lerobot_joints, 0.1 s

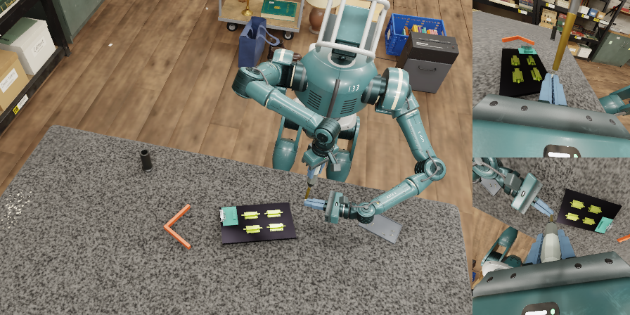R joints 121 16 -106 89 -60 85 21, 440 -23 292, 0 0 -100, 73 -69 0, 27. L joints 53 37 -76 88 -35 46 -94, 441 -14 105, -10 -97 -20, -99 10 0, 2. Torso joints 349. Base. Camera 1270 -137 1359, -61 -12 -79, -23 97 3
{"right_j1.pos": 121.2, "right_j2.pos": 15.9, "right_j3.pos": -105.6, "right_j4.pos": 89.4, "right_j5.pos": -59.8, "right_j6.pos": 84.7, "right_j7.pos": 21.3, "right_grip.pos": 25, "left_j1.pos": 52.8, "left_j2.pos": 37.1, "left_j3.pos": -76.2, "left_j4.pos": 87.6, "left_j5.pos": -34.9, "left_j6.pos": 45.5, "left_j7.pos": -93.6, "left_grip.pos": 2, "t1.pos": 349.2, "forward.pos": 0.0, "left.pos": 0.0, "turn_left.pos": 0.0}

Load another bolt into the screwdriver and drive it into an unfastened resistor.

{"right_j1.pos": 121.3, "right_j2.pos": 16.1, "right_j3.pos": -106.2, "right_j4.pos": 89.7, "right_j5.pos": -59.8, "right_j6.pos": 84.1, "right_j7.pos": 21.0, "right_grip.pos": 0, "left_j1.pos": 52.8, "left_j2.pos": 37.1, "left_j3.pos": -76.2, "left_j4.pos": 87.6, "left_j5.pos": -34.9, "left_j6.pos": 45.5, "left_j7.pos": -93.6, "left_grip.pos": 3, "t1.pos": 349.4, "forward.pos": 0.0, "left.pos": 0.0, "turn_left.pos": 0.0}
